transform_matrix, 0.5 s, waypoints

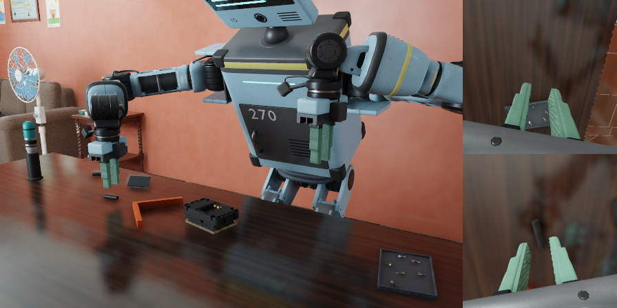R 503 -309 50, 0 0 -100, -97 -24 0, 26. L 449 281 197, 0 0 -100, -99 16 0, 24. Base. Camera 1237 604 414, -80 -55 -25, -57 82 -1
right matrix: 0.240 -0.971 -0.005 0.503 -0.971 -0.240 0.000 -0.309 -0.001 0.005 -1.000 0.050; gripper: 0.026
left matrix: -0.165 -0.986 -0.004 0.449 -0.986 0.165 -0.003 0.281 0.004 0.004 -1.000 0.197; gripper: 0.024
base: 0.000 0.000 0.000

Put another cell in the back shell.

right matrix: 0.239 -0.971 -0.004 0.504 -0.971 -0.239 -0.001 -0.314 0.000 0.004 -1.000 0.017
left matrix: -0.165 -0.986 -0.004 0.449 -0.986 0.165 -0.003 0.281 0.004 0.003 -1.000 0.197
